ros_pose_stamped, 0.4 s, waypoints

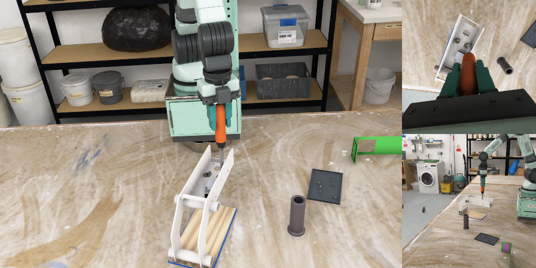R 388 62 1064, 0 -1 -100, -34 94 -1, 30. Camera 1247 88 1579, -84 -8 -54, -4 100 -8
pose: {position: {x: 0.3879, y: 0.0622, z: 1.0639}, orientation: {x: -0.173, y: 0.985, z: -0.004, w: 0.000}}
gripper: {position: 0.0295}

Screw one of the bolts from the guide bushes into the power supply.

pose: {position: {x: 0.3891, y: 0.0596, z: 1.0634}, orientation: {x: -0.173, y: 0.985, z: -0.002, w: 0.000}}
gripper: {position: 0.0000}
